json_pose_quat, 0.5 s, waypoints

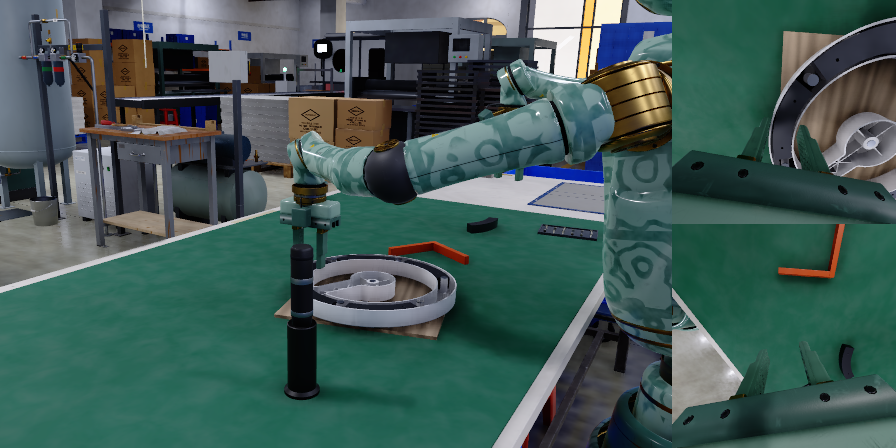R 481 -141 196, 0 0 -100, 100 2 0, 42. L 614 341 55, -1 1 -100, -93 -36 1, 38. Base. Camera -243 1053 417, 72 -65 -25, -67 -74 1
{"right": {"position": [0.481, -0.141, 0.196], "rotation": [0.001, -0.698, -0.716, 0.002], "gripper": 0.042}, "left": {"position": [0.614, 0.341, 0.055], "rotation": [0.000, 0.824, -0.566, -0.006], "gripper": 0.038}, "base": [0.000, 0.000, 0.000]}

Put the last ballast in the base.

{"right": {"position": [0.525, -0.188, 0.168], "gripper": 0.047}, "left": {"position": [0.612, 0.340, 0.093]}}
